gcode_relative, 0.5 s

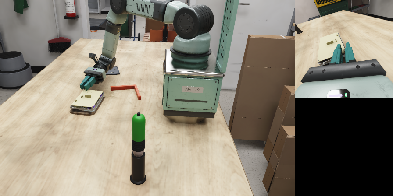R 465 -93 52, 29 93 -24, 95 -30 -2, 14. Camera 110 936 563, 5 -88 -47, -100 -7 3

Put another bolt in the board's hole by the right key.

G91 G1 X0.0 Y0.0 Z7.0 A0.0 B0.0 C0.0 S18.1
